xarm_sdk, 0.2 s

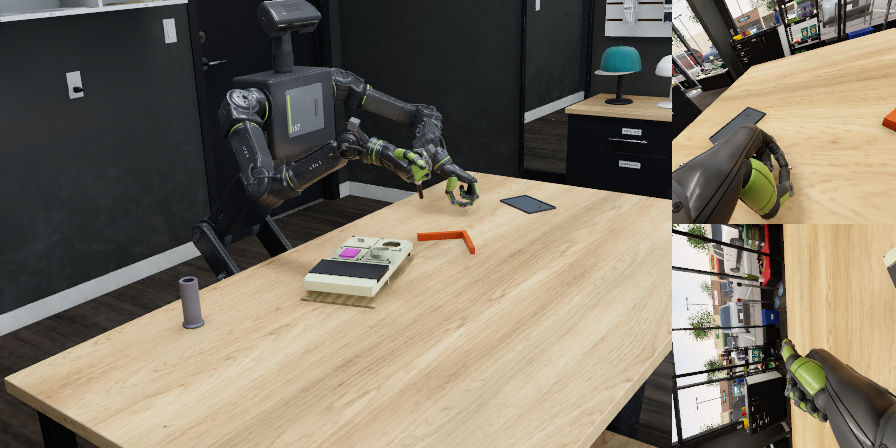R 752 -257 298, 79 55 27, 58 -52 -63, 0, tips 54 100 77, 22 32 65, 5 28 63, -11 27 62, -27 37 70. L 573 144 21, 20 -26 -95, -87 -49 -5, 0, tips 18 -38 106, 20 -51 108, 6 -43 68, -10 -41 60, -22 -41 54. Base. Camera 1712 -1724 731, -62 71 -32, 76 64 -6
right.set_servo_cartesian([751.7, -256.9, 298.1, -66.8, -46.8, -72.1])
right.set_gripper_position(0)
right.move_thumb(54.2, 99.6, 77.4)
right.move_index(21.9, 31.6, 65.1)
right.move_middle(5.0, 28.0, 63.1)
right.move_ring(-11.2, 26.7, 61.7)
right.move_little(-27.5, 37.5, 70.3)
left.set_servo_cartesian([573.3, 143.5, 21.3, -176.9, -18.8, -61.8])
left.set_gripper_position(0)
left.move_thumb(17.9, -38.3, 106.3)
left.move_index(19.5, -50.9, 108.2)
left.move_middle(6.3, -43.5, 67.6)
left.move_ring(-10.3, -40.9, 60.1)
left.move_little(-21.6, -40.6, 54.5)
base.move(0.0, 0.0, 0.0)

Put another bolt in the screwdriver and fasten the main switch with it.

right.set_servo_cartesian([751.6, -257.0, 298.9, -67.2, -46.7, -71.9])
right.move_thumb(54.3, 99.6, 77.3)
right.move_index(21.5, 34.8, 61.6)
right.move_middle(5.1, 32.9, 57.6)
right.move_ring(-11.6, 29.8, 57.3)
right.move_little(-27.5, 37.5, 68.4)
left.set_servo_cartesian([577.5, 103.9, 29.7, -177.0, -24.7, -61.7])
left.move_thumb(18.5, -41.2, 105.1)
left.move_index(20.0, -48.1, 106.5)
left.move_middle(6.3, -43.5, 68.3)
left.move_ring(-10.5, -41.1, 59.9)
left.move_little(-21.2, -40.6, 54.4)
